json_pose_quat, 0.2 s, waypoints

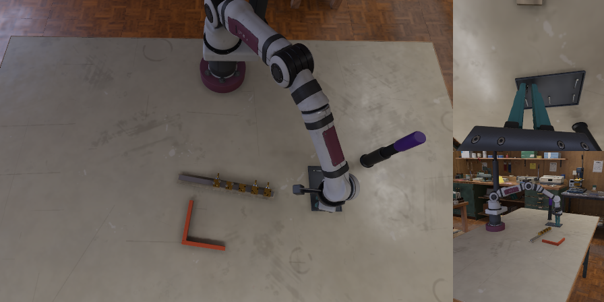R 483 309 23, 4 17 -98, -97 24 1, 12. Camera 559 9 781, -30 1 -95, -1 100 1
{"arm": {"position": [0.483, 0.309, 0.023], "rotation": [0.068, -0.615, 0.783, 0.057], "gripper": 0.012}}

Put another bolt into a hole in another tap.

{"arm": {"position": [0.483, 0.309, 0.030], "rotation": [0.069, -0.612, 0.786, 0.052], "gripper": 0.028}}
